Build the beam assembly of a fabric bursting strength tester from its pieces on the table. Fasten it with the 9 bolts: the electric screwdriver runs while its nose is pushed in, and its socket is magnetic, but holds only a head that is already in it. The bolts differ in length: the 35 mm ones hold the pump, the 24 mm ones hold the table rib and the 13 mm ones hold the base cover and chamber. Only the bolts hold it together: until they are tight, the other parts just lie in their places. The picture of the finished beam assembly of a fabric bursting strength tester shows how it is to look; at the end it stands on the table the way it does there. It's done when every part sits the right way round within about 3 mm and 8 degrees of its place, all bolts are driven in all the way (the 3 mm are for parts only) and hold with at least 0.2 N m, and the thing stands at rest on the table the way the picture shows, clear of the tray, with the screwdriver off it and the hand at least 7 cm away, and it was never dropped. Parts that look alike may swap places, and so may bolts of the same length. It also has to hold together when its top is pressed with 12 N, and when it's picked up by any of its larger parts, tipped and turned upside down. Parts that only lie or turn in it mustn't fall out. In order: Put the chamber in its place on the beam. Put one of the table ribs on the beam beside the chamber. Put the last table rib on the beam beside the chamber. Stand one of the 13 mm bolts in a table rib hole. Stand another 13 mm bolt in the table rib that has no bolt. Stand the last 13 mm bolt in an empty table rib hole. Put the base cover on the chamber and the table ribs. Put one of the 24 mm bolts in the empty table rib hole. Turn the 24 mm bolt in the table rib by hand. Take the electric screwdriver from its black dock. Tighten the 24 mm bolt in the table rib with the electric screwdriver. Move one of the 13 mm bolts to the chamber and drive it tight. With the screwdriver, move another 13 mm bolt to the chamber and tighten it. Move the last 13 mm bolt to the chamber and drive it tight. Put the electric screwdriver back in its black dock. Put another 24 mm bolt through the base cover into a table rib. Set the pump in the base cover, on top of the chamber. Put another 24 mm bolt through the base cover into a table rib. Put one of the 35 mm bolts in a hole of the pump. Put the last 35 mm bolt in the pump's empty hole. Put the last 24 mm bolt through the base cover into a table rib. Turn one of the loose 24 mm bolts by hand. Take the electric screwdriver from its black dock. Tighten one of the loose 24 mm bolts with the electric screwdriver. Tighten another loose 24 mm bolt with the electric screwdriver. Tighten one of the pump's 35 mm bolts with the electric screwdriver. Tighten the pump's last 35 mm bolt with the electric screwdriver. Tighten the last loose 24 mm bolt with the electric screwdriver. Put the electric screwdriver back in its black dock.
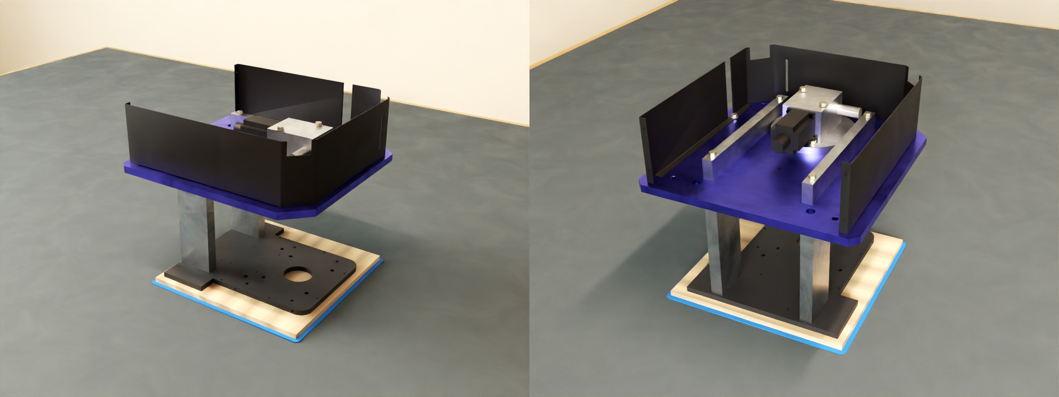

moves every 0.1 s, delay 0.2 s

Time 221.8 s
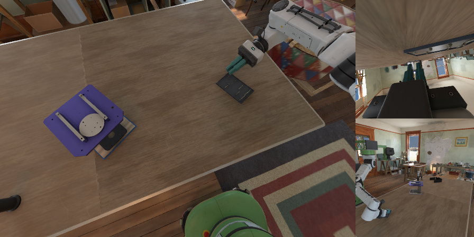C568 R557612353425548455551500414010e601550300 E480568

R500504499
hold
hold
hold
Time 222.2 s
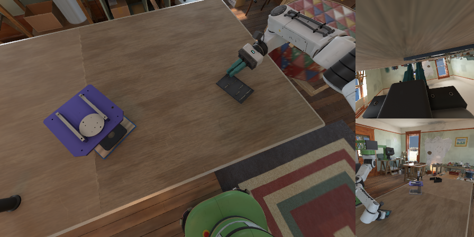C568 R557614353425548455552501414010e600551300 E480568

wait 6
R500500500
hold
hold
hold
R501501500499500500500
R501503499
R500504499500499500500
R500504499
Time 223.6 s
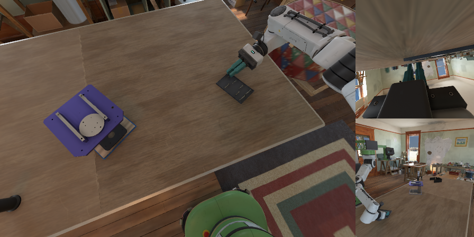C568 R557615353425548455552500414010e599551301 E480568

R499504500
R500504500
R500500500
hold
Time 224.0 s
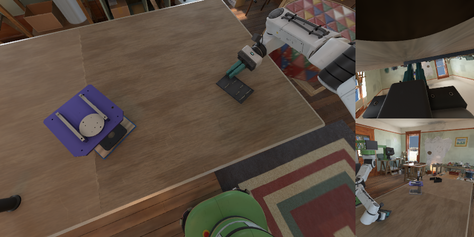C568 R557616353425548454553500415009e598552302 E480568

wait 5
R500499500
hold
R500499499
R501499498
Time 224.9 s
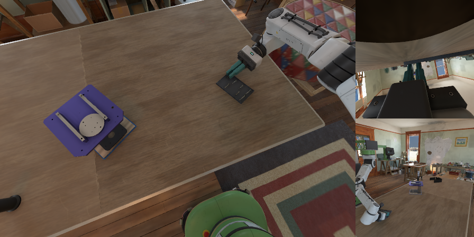C568 R557616353425548454553500415010e598552301 E480568

R502499498
R502500498
R501501498
R500502499
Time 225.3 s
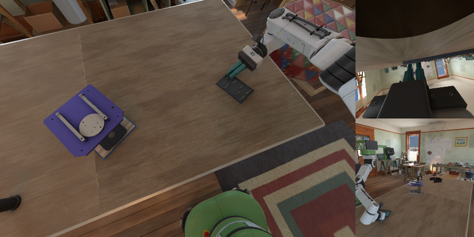C568 R558616352425548454553500415010e600552301 E480568

R499502500
R499502500500500500490
hold
hold
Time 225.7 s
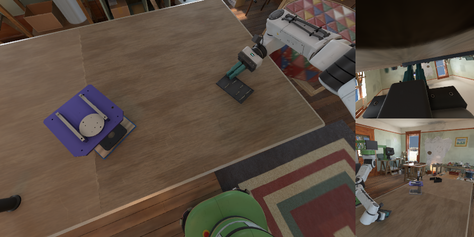C568 R557617352425548454553500415010e599553301 E480568

hold
hold
hold
hold
hold
